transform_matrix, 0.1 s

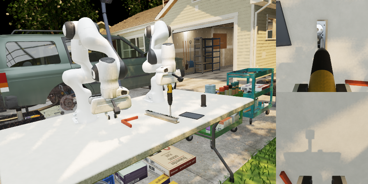R 570 -432 160, -13 4 -99, -26 -97 -1, 24. L 535 26 220, 0 -1 -100, -1 -100 1, 33. Camera 1389 -882 447, -78 60 -19, 62 78 -8
right matrix: 0.957 -0.259 -0.128 0.570 -0.256 -0.966 0.040 -0.432 -0.134 -0.005 -0.991 0.160; gripper: 0.024
left matrix: 1.000 -0.006 -0.001 0.535 -0.006 -1.000 -0.006 0.026 -0.001 0.006 -1.000 0.220; gripper: 0.033

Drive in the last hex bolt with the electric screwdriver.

left matrix: 1.000 -0.006 -0.005 0.548 -0.006 -1.000 -0.025 0.032 -0.005 0.025 -1.000 0.224; gripper: 0.000
